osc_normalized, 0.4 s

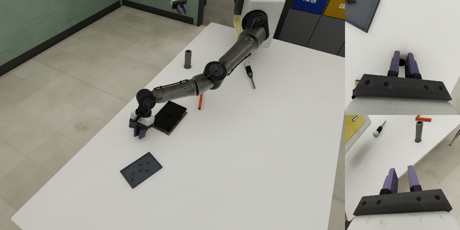R 424 -155 187, -38 82 -43, 90 43 0, 27. L 598 733 25, 20 38 -91, 89 -47 0, 17. Base. Camera 418 1364 865, 3 -67 -74, -100 -5 0

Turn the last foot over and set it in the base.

[0.000, 0.000, 0.000, 0.000, 0.000, 0.000, 0.43, 0.006, -0.052, 0.209, -0.081, 0.023, 0.008, 0.99, 0.000, 0.000, 0.000]
